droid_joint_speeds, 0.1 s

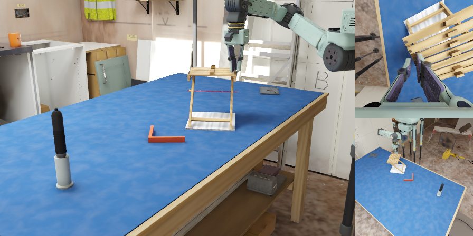R joints 37 109 -71 114 -64 100 -11, 589 164 228, -2 -2 -100, 100 6 -2, 12. Torso joints 620. Base. Camera -122 1554 529, 56 -77 -32, -81 -58 -1

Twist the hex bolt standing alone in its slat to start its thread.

[-0.09, -0.15, 0.08, 0.01, -0.15, 0.16, -1.04, 0.90, 0.000, 0.000, 0.000, 0.00]
